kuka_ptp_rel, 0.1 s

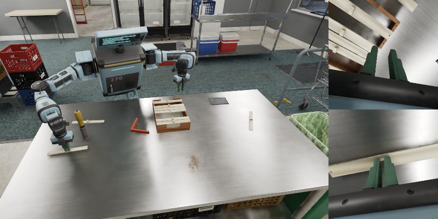R joints 107 65 -89 83 -94 79 29, 531 -474 785, 0 -1 -100, 18 98 -1, 7. L joints 120 76 -80 122 -84 99 -127, 409 367 942, 0 -1 -100, -11 99 -1, 22. Torso joints 363. Base. Camera 1502 -240 1681, -74 32 -60, 40 92 0

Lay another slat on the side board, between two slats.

R: PTP_REL {A1 1.41, A2 0.42, A3 0.84, A4 0.85, A5 0.34, A6 2.19, A7 0.30}
R: GRIP(0.0)
